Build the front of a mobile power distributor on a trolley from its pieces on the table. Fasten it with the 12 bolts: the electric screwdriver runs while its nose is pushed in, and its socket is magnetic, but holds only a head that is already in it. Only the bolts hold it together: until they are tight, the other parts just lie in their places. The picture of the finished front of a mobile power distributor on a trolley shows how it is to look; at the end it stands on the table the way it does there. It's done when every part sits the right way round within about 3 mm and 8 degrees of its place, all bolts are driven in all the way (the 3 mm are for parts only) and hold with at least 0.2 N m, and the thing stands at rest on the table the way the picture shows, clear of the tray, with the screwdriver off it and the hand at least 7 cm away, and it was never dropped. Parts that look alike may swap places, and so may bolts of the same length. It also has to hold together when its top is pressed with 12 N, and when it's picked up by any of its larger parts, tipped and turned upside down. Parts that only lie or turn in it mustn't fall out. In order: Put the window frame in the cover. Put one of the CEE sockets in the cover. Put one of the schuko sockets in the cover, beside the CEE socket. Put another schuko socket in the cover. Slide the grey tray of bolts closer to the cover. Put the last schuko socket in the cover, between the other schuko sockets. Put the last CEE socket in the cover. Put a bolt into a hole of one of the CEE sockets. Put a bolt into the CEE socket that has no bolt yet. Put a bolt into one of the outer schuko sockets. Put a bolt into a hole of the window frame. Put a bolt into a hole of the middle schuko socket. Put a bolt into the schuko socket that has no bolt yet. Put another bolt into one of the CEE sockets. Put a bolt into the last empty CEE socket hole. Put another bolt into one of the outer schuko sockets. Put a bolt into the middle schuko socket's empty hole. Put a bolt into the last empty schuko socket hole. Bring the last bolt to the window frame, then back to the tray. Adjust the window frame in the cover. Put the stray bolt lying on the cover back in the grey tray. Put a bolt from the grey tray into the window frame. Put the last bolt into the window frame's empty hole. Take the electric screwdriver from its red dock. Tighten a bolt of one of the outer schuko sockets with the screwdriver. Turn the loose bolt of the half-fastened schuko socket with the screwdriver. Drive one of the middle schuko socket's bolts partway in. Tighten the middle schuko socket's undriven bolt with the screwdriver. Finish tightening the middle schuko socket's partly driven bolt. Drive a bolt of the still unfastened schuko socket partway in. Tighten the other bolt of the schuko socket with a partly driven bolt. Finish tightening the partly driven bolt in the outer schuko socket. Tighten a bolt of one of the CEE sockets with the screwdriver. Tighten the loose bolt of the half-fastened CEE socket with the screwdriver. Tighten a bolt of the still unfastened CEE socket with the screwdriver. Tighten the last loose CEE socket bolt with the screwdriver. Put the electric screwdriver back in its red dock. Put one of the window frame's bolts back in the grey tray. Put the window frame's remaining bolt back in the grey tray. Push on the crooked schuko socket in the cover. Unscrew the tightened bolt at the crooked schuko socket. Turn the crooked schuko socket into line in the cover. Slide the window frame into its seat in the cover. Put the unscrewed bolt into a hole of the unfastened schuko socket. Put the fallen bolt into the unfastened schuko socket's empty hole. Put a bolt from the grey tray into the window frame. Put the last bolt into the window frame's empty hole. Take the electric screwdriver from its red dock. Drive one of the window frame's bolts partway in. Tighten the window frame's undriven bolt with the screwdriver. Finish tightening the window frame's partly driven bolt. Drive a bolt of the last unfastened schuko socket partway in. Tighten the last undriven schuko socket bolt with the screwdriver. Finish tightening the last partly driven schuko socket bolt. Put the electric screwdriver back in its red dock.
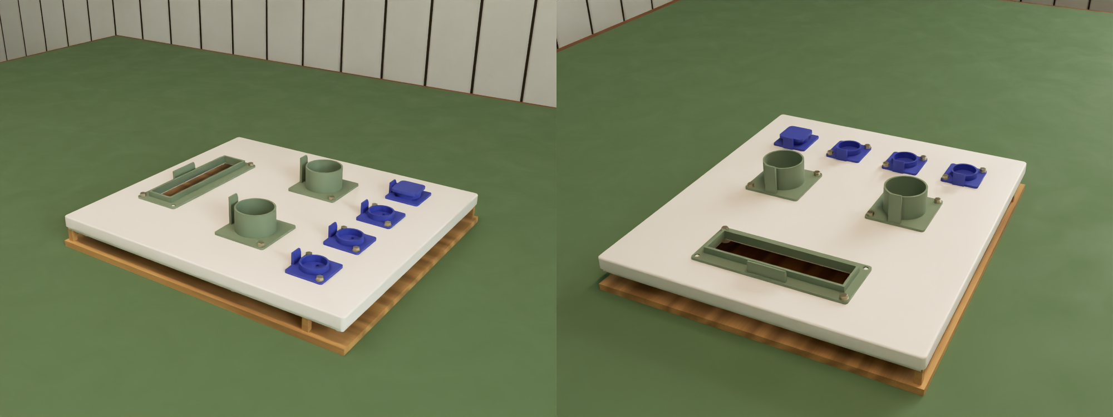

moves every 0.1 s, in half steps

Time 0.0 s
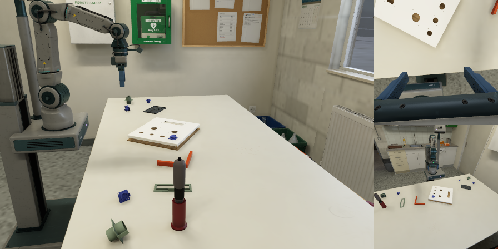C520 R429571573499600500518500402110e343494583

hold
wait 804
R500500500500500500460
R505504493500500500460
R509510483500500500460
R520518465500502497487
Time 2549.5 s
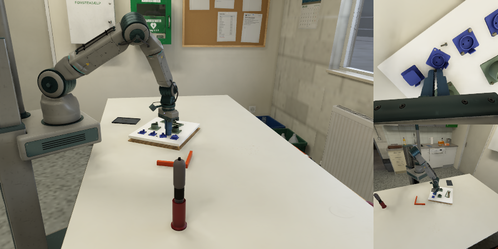C520 R481635573500600501430500571005e455509524

R500502500500472500514
R500502500500494500506
R500500500
hold
hold
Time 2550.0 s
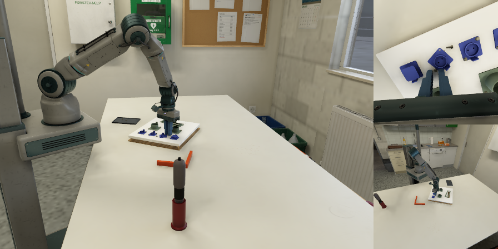C520 R481635573500600501421500561011e455510523

hold
hold
hold
hold
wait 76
R501500499500514500500
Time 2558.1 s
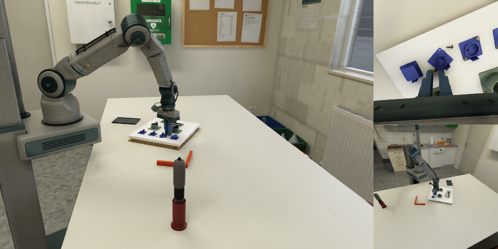C520 R481635573500600501422500562011e455510523

R503500497500552500500
R503500497500584500500
R502500496500596500500
R500500494500598500500
R500500494500598500500
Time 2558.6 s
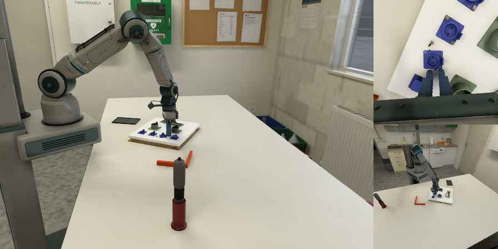C520 R481635572500600501486500599011e453506529

R500500497500584500500
R500498497499548499500
R500500497499500499495
R499500501500448500500
R500500506501414501500
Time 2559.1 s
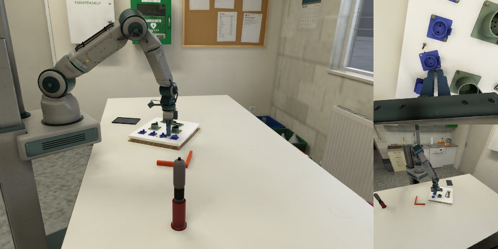C520 R481635572501600500492500600006e452505531

R498500507500398500500
R497500506500396500500
R497500506500398500500
R498500504501414501500
R499500501501450501500
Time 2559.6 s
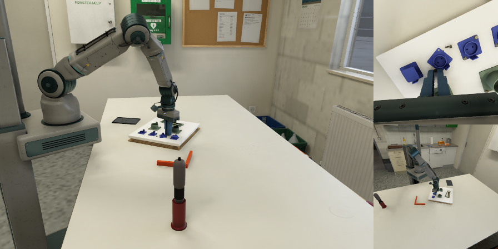C520 R481635573500600501420500560006e455510523

R500500500500500500504
R503500497500552500500
R504500496500586500500
R503500494500600500500
R500500494500602500500
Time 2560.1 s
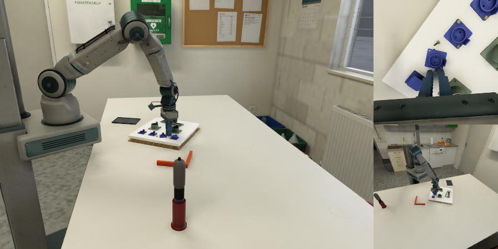C520 R481635573500600501467499594010e454507527

R500498494499602499500
R502500496499586499500
R501500499500550500500
R500500500500502500496
R501500501500448500500
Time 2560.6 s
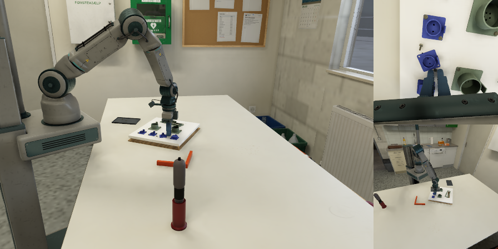C520 R482635572501600500508500600006e451504532

R500500506500412500500
R497502506500400500500
R497502506500398500497
R494502505500398500505
R496502504501412501500
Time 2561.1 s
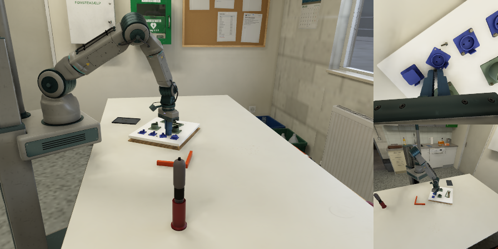C520 R481635573501600501428500569006e455509525

R497500503501450501500
R499502499500500500515
R502502496500552500504
R503500494500586500500
R504498496500600500500
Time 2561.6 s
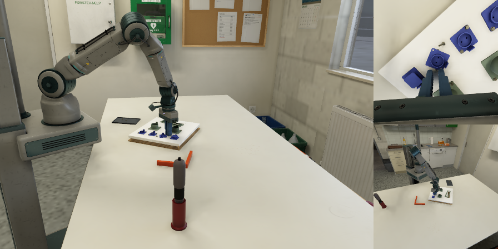C520 R481636573501600501450500587010e454508525

R502498496500602500500
R500498494500602500500
R499500493500586500500
R500500497500548500500
R500500500499500501496
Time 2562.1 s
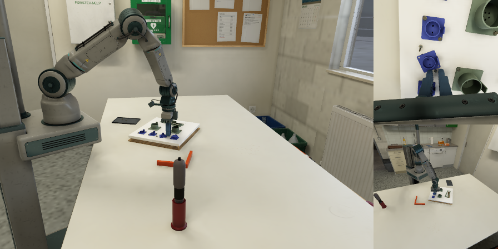C520 R481635572501600500515499599007e451504532

R500500503500448500500
R498500504500414500500
R500500506500400500500
R497500506500398500497
R497500506500398500505
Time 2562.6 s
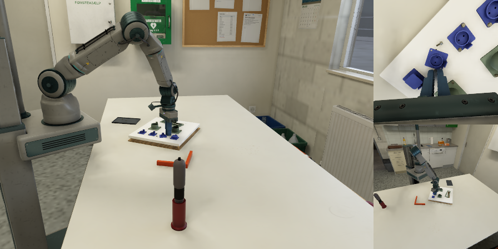C520 R481635573501600501441500581006e454508526

R496500504500414500500
R497500503500452500500
R500500500501498501515
R503500497501550501504
R503500494500586500500
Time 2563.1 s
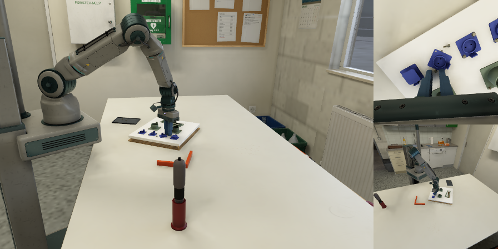C520 R481635573500600501429499570013e455510523

R504498496499602499500
R502500496500602500500
R502500496500602500500
R500500494500586500500
R500498497500550500500
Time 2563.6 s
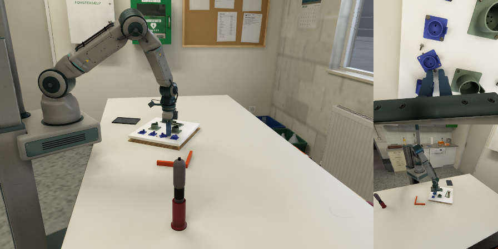C520 R481635572501600500513500599010e452505532

R499500499500502500496
R500500503500448500500
R500500506500412500500
R500500506500398500500
R498500504500398500497
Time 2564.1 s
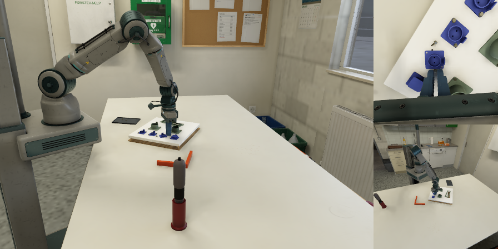C520 R481635573500600501456500590006e453507527

R497500506500398500505
R497500503500414500500
R499500501500452500500
R500500500500484500515
R500500500500498500504
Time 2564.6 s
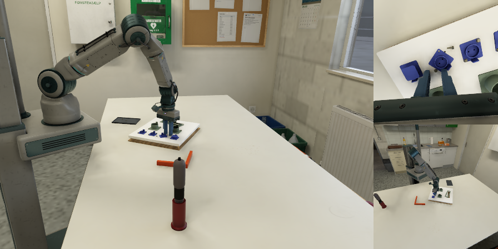C520 R481635573500600500419500558021e455510522

hold
hold
R500500500
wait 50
R500500500500510500500
R501500499500544500500
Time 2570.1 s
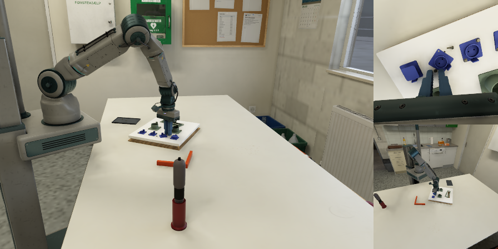C520 R481635573500600501420500561010e455510522

R504500496500580500500
R504500496500598500500
R503500494500602500500
R500500494500602500500
R500500494500592500500
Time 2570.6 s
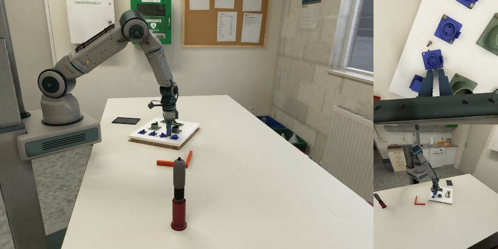C520 R481635572500600500490500600010e453506530

R502500496500558500500
R501500499500512500496
R499500501500458500500
R497498506500418500500
R497498506500400500500
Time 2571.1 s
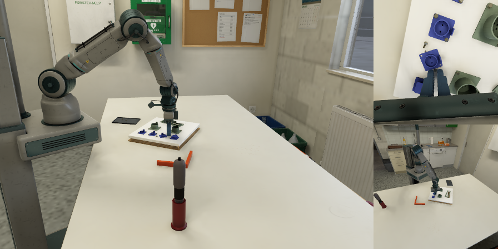C520 R482635573501600501487500599006e453506529

R497500506500398500497
R497500506500398500500
R497498506500408500500
R497498503500442500505
R500498500500488500514
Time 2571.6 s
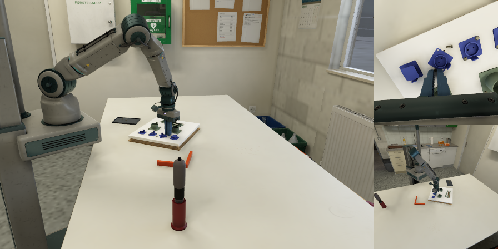C520 R481635574500600500420500560006e455510523

R503500497500542500504
R504500496500582500500
R503500494500600500500
R502500496500602500500
R500500494500602500500
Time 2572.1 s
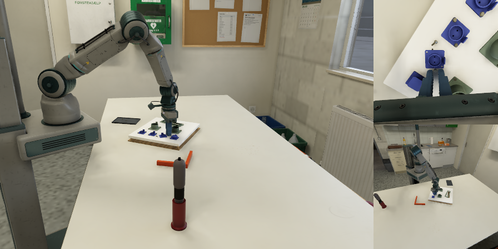C520 R481635573501600500472500596010e453507528

R500500494500592500500
R500500497500556500500
R500500500500512500496
R500500503500458500500
R500498506500418500500
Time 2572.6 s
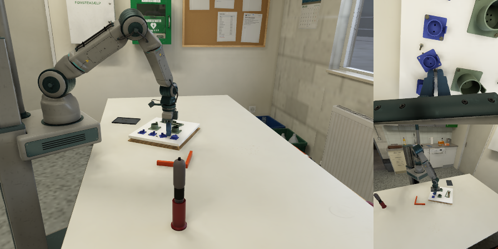C520 R481635572501600500504500600006e452505531

R497498506500400500500
R497498506500398500500
R496500504500398500500
R496500504501408501500
R499500501501442501500
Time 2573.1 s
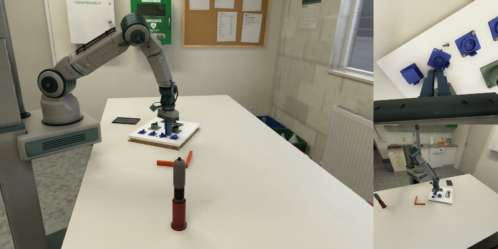C520 R481635573500600500425500566006e455510523

R500500500501488499504
R501500499500542500500
R503500497500582500500
R505500493500600500500
R502500493500602500500
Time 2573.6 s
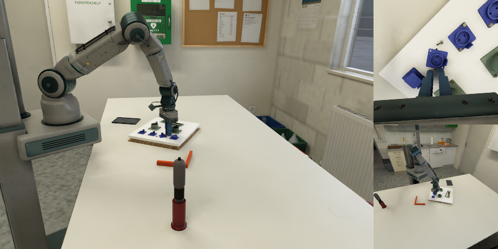C520 R481635573500600501455500589010e454508526

R502498493500602500500
R502498496500594500500
R500498497499558499500
R500500500500512500496
R500502503500458500500
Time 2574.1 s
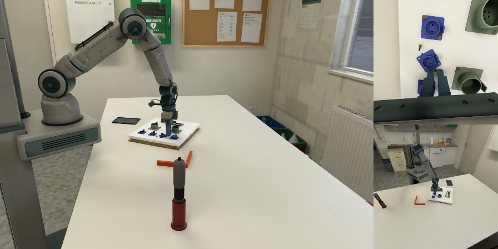C520 R481635572501600500514500599006e451504532

R501500504500418500500
R500500506500400500500
R498500507500398500497
R497502506500398500505
R497502506500408500500
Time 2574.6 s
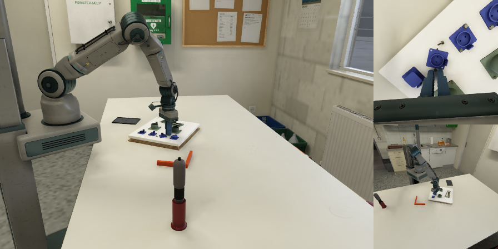C520 R481635573500600501437500577006e455509524

R500502503500442500500
R501502501500488500515
R504502499500542500504
R503500497500582500500
R503498494500600500500
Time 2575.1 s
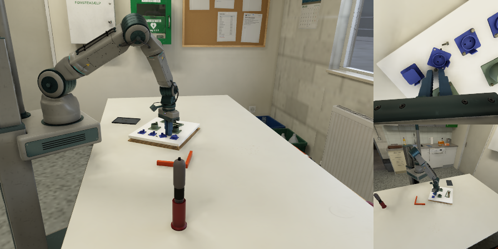C520 R481635573500600500433500574010e455509525

R502500493501602499500
R500500492500602500500
R499500493500592500500
R500500497499556499500
R500500500500512500496
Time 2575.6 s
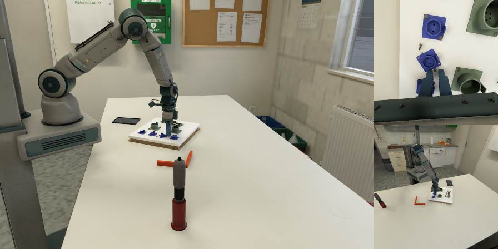C520 R482635572501600501512499599010e451505532

R500500503500458500500
R500500506500418500500
R498500507500400500500
R498500507500398500497
R497498506500398500500
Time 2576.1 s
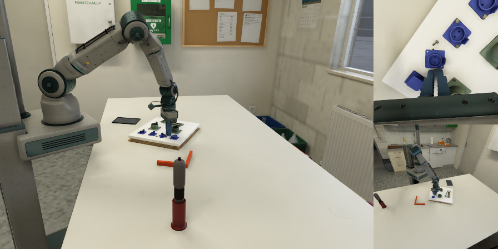C520 R481635573501600501452500587006e454508526

R497498503500408500500
R499498501500444500500
R500498500501480501504
hold
R500498500500500500500
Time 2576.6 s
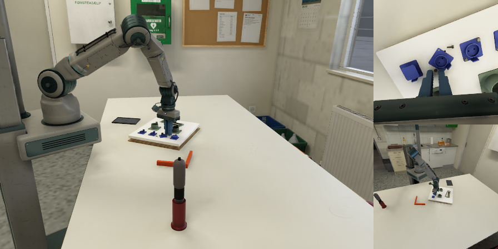C520 R481635573500600501419499559010e456511522

hold
hold
hold
hold
R500500500
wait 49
R501500499500522500500
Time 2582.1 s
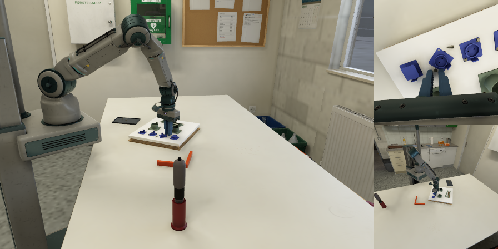C520 R481635573500600501419500559010e456511522

R502500496500560500500
R502498496500590500500
R503500494500600500500
R503500494500602500500
R502500496499602499500
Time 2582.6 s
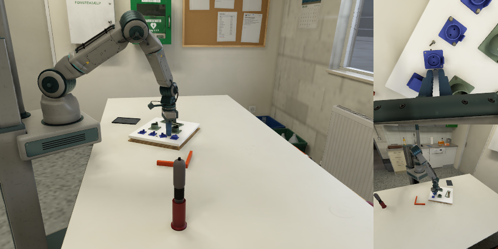C520 R482635573500600501479499598010e453506528

R499500496499580499500
R500500497500542500500
R500500500500490500496
R500500503500440500500
R498500507500408500500
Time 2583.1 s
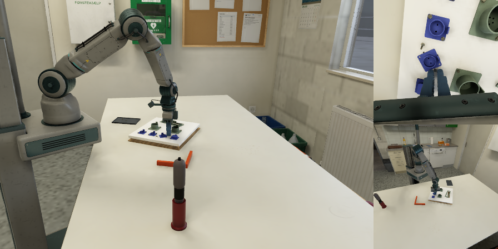C520 R482635572501600500498500600006e452505531

R497500506500398500500
R497500506500396500497
R496500504501398501505
R496500504501420501500
R499500501500460500500
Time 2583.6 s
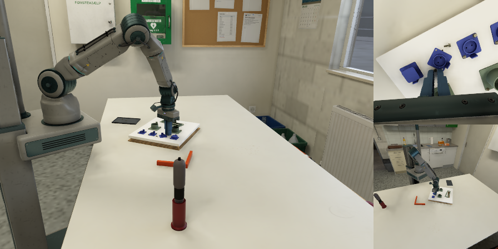C520 R481635573500600501422499563006e455510522

R500500500500510500514
R503500497500560500504
R503500494500590500500
R503500494500602500500
R502500493500602500500
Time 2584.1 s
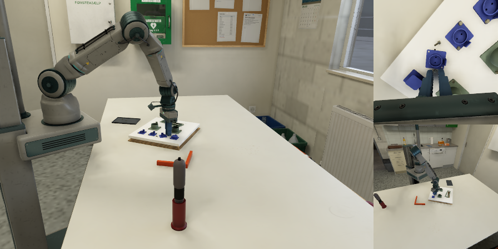C520 R481635573501600501462500592010e454507527

R502500493500602500500
R502500496500580500500
R501500499500542500500
R500500500499490501496
R498500504500438500500
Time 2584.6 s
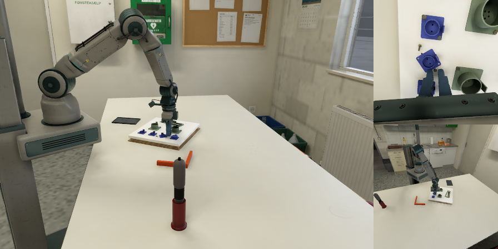C520 R482635572501600500511500599006e452505532

R498500507500408500500
R497500506500398500500
R497500506500398500497
R497498506500398500500
R496498504501420501505
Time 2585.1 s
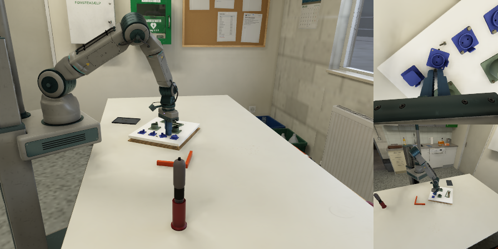C520 R481635573501600501431500572006e455509524

R497498503501460501500
R500498500500510500514
R503500497500560500504
R503500494500592500500
R505500493500602500500
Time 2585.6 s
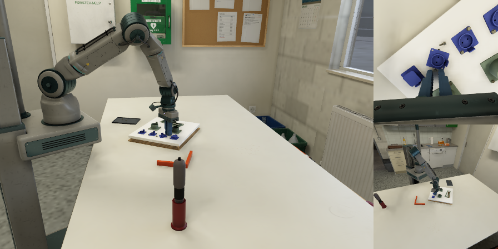C520 R481635573500600501446499584010e454508525

R502498493500602500500
R500498494500602500500
R499500496500580500500
R500500497499540501500
R500500500499488501496
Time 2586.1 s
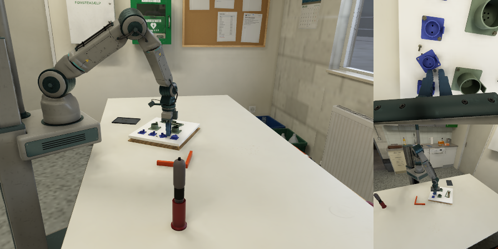C520 R481635572501600500515500599010e451504532

R501500504500440500500
R500500506501410499500
R498500507500398500500
R497500506500396500497
R497500506500398500505
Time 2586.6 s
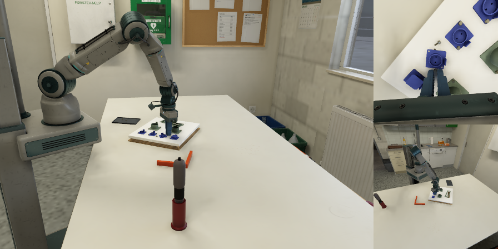C520 R481635573500600500445500584006e454508525

R497500503503420500500
R499500501501460501500
R501500499500510500515
R503500497499560499504
R503500497500592500500
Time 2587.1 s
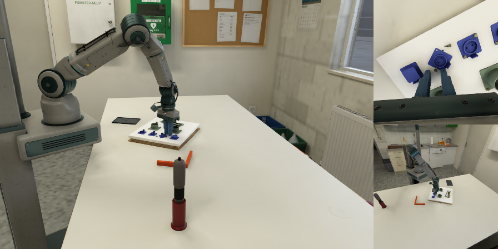C520 R481635573500600501431500573010e455509523

R504500496500602500500
R505500493500602500500
R502500493500602500500
R500500494500580500500
R500500497500540500500
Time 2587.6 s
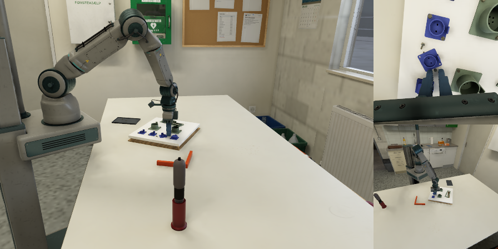C520 R482635572501600501511499599010e452505531

R499500501500488500496
R498500504500440500500
R498500507500410500500
R498500507500398500500
R497500506500396500497
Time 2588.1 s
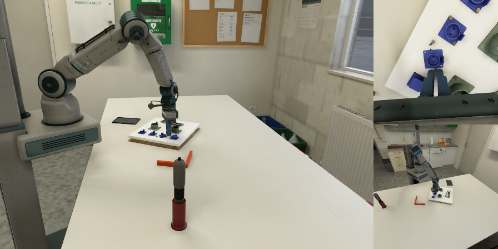C520 R481635573501600501462500592006e454507527

R497500506500398500505
R497500503500420500500
R499500501500460500500
R500500500500490500515
R501502499500500500504
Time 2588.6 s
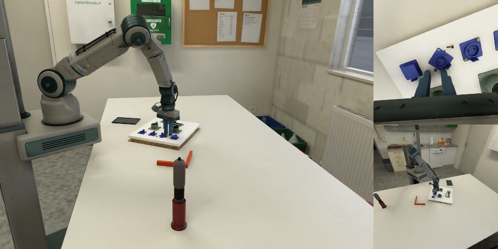C520 R481635573500600501419500559021e456511522

hold
R500500500
hold
hold
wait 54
R500500500500508500500
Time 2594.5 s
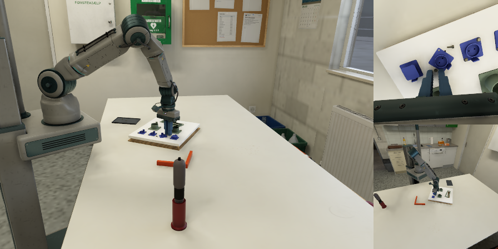C520 R481635573500600501419500559010e456511522

R501500499500544500500
R502498496500580500500
R503498494500600500500
R502500493500602500500
R503500494500602500500
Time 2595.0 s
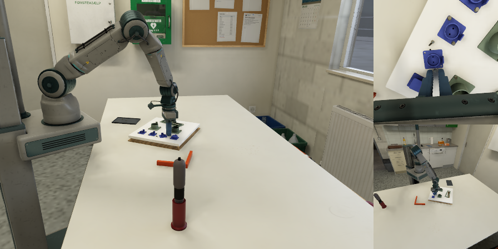C520 R482635572501600501481500598010e453507528

R500500494500592500500
R500500497500556500500
R500500500500512500496
R500500503500458500500
R500500506500418500500
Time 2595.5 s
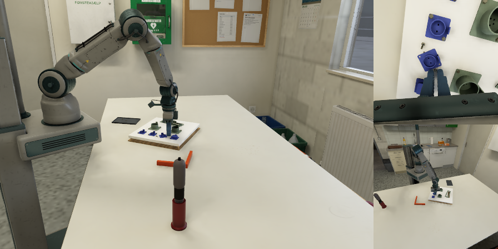C520 R482635573501600501495499600006e452505531

R498500507500400500500
R497500506500398500500
R497500506500398500497
R497500503500408500505
R499500501500444500500
